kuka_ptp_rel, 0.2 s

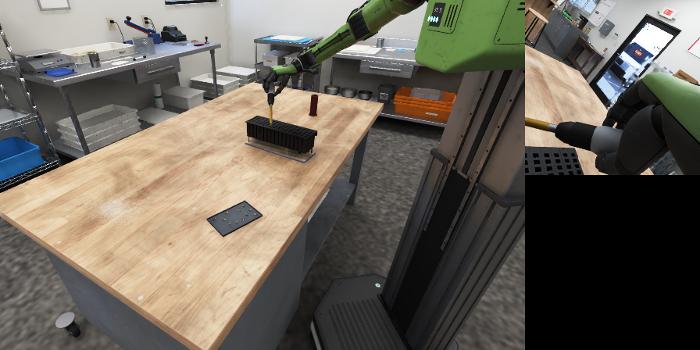R joints -26 68 40 56 61, 327 -673 236, 49 0 -87, 86 15 48, 28, tips 15 23 124, 24 66 125, 6 65 126, -10 43 56. Torso joints 852. Base. Camera 558 554 606, -13 -83 -54, -99 16 0

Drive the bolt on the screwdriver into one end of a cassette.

PTP_REL {A1 0.14, A2 -0.31, A3 0.07, A4 -0.24, A5 -0.32}
GRIP(13.1)
SET_torso({t1 13.3})
